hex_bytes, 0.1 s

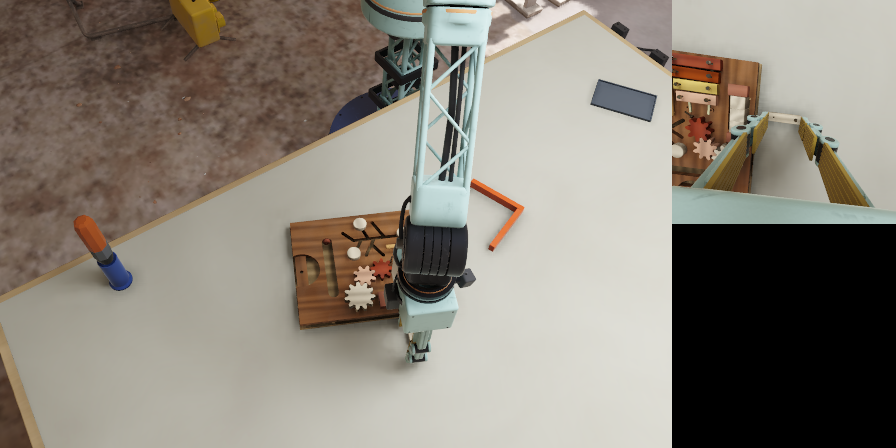R 129 1065 446, 0 100 1, 12 1 -99, 61. Base. Camera 1103, -1 83 55, 100 1 0

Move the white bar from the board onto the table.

800800814800800800B49800800800
